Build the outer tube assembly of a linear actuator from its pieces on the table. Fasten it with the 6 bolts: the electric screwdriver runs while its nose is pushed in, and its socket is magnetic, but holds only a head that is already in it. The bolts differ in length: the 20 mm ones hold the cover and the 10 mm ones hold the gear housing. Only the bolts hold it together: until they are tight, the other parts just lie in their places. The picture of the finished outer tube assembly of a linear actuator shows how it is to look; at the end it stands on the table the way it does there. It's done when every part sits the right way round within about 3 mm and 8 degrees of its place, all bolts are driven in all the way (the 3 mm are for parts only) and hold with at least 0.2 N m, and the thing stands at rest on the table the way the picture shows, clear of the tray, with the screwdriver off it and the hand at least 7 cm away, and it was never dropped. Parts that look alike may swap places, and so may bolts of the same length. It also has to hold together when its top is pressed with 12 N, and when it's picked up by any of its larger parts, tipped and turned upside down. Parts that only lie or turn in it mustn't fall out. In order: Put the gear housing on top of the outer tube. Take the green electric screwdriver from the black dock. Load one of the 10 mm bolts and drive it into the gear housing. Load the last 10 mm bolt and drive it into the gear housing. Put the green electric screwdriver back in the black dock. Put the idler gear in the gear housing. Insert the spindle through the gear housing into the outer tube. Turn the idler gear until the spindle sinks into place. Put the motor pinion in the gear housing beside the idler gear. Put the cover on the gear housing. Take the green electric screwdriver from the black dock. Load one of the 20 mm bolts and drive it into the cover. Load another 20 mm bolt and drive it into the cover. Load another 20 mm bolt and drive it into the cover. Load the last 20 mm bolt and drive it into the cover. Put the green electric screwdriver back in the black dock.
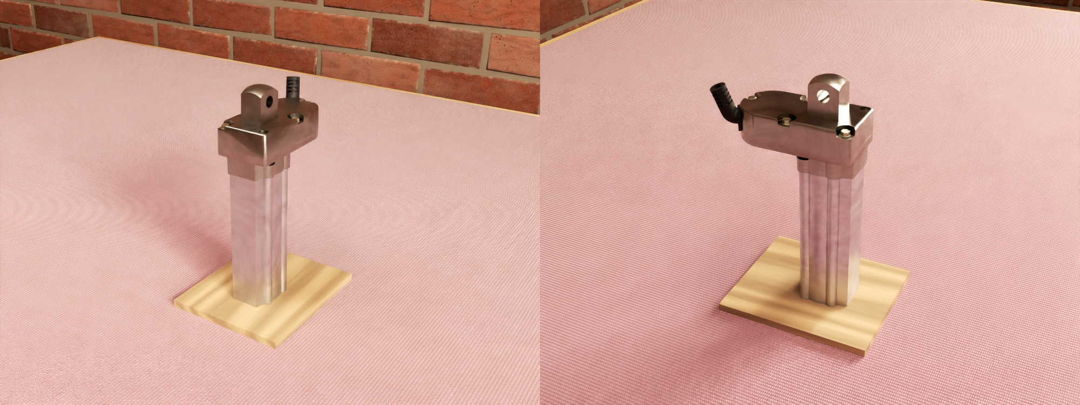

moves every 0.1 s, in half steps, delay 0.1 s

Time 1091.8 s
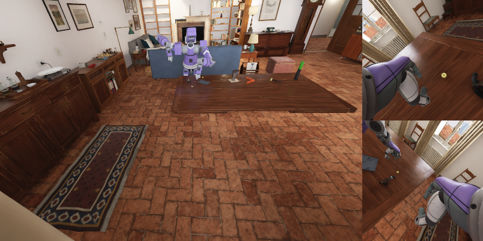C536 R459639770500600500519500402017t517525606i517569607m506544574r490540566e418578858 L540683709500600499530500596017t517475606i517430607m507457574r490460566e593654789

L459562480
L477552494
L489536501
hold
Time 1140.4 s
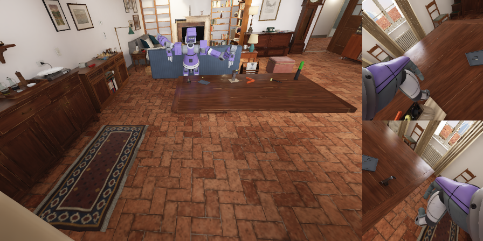C536 R459639770500600500519500402017t517525606i517569607m506544574r490540566e418578858 L641655734495600501530501595008t516469622i517437622m507456572r490460564e641644818

L412504490503538501500m500500502r500500503
L414504489501536502500m500500502
L418502492502536504500
L424502491501534502500
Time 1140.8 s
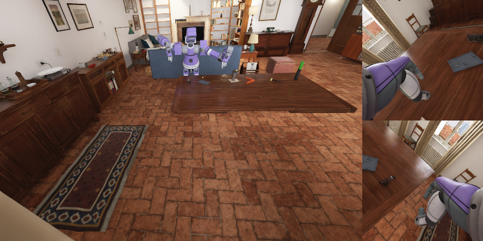C536 R459639770500600500519500402017t517525606i517569607m506544574r490540566e418578858 L622656732495600503555500584027t515482624i515424625m507457574r490460566e636646811

L437502491501526502500
L454502494501518502500t500501500
L477500498501510502500
hold
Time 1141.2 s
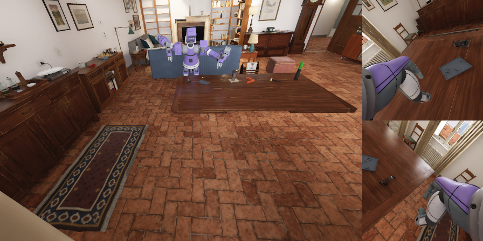C536 R459639770500600500519500402017t517525606i517569607m506544574r490540566e418578858 L610656731494600505569500573029t515484624i515423625m507457574r490460566e630646806

hold
hold
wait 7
B500502500
B500504500
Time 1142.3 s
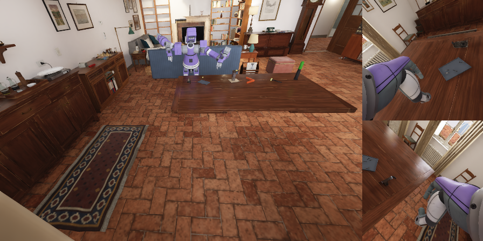C536 R459639770500600500519500402017t517525606i517569607m506544574r490540566e418578858 L610656731494600505569500572029t515484624i515423625m507457574r490460566e630646805

B500507500
B500509500
B500511500
B500512500
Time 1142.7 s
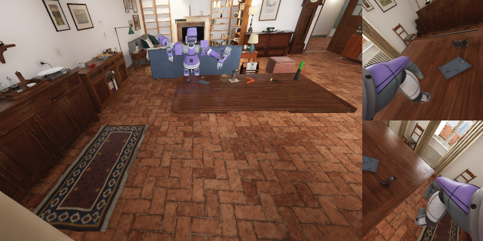C536 R462639770500600500519500402017t517525606i517569607m506544574r490540566e420578858 L613656730494600505569500572029t515484624i515423625m507457574r490460566e632646805

B501514500
B501516500
B500518500
B500520500
